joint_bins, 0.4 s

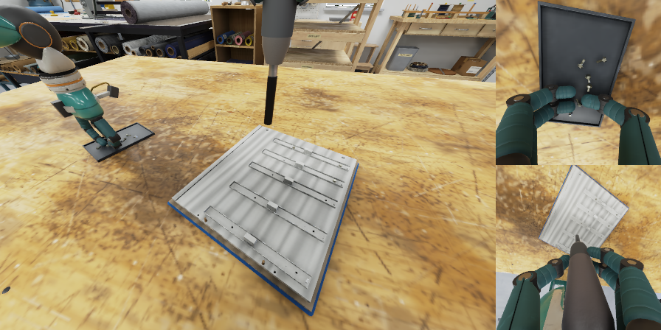R joints 110 29 -74 91 -77 93 -19, 395 50 289, 0 -4 -100, 26 -97 4, 21, tips 0 -18 143, 12 20 145, -12 19 146. L joints 48 76 -61 85 -96 65 -87, 431 463 2, 0 -1 -100, -28 -96 1, 7, tips 0 13 129, 12 -12 130, -12 -11 131. Torso joints 480. Base. Head 15 45. Camera 187 21 277, 68 18 -71, 26 -97 0

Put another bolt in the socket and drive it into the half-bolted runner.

128 128 128 128 128 128 128 11 128 128 128 128 128 128 128 128 128 128 128 128 129 128 128 128 0 128 122 128 128 134 128 128 134 128 128 128 128 128 128 128
